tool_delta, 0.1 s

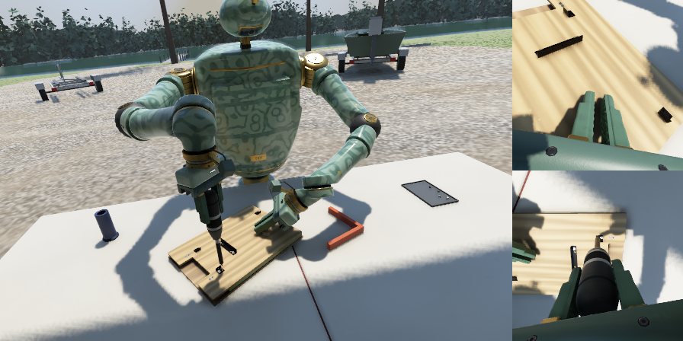R -128 340 508, 0 100 -1, -56 -1 -83, 35. L -35 498 650, -79 61 5, 6 0 100, 10. Base. Camera 534, -4 44 90, 100 9 0

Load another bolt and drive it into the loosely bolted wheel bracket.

R500500500500500500465 L497501502500499500501 B500500500
